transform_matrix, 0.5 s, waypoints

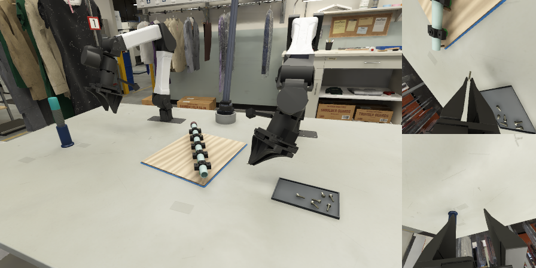R 312 -402 127, 40 -13 -91, 31 95 0, 61. L 455 202 72, 35 -32 -88, -49 74 -46, 8. Camera 971 268 381, -84 -35 -41, -37 93 -4
right matrix: -0.866 0.306 0.395 0.312 0.279 0.952 -0.126 -0.402 -0.415 0.001 -0.910 0.127; gripper: 0.061
left matrix: -0.797 -0.490 0.354 0.455 -0.595 0.738 -0.319 0.202 -0.105 -0.465 -0.879 0.072; gripper: 0.008

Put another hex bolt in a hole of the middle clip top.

right matrix: -0.866 0.306 0.395 0.313 0.279 0.952 -0.126 -0.402 -0.414 0.001 -0.910 0.127
left matrix: -0.846 0.180 0.502 0.430 -0.104 0.868 -0.486 0.126 -0.523 -0.464 -0.715 0.087; gripper: 0.000
